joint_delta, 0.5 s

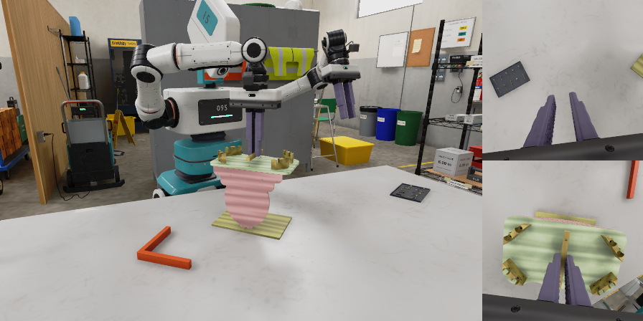R joints 126 21 -114 70 -56 93 103, 525 -143 208, 0 1 -100, -87 -50 0, 8. L joints 122 43 -90 83 -79 97 32, 547 239 280, 34 -6 -94, -18 -98 0, 25. Torso joints 206. Base. Camera 1147 -659 409, -77 58 -27, 60 80 0

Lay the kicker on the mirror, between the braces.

R503501481512508481499492 L501499500498501502499500 T499
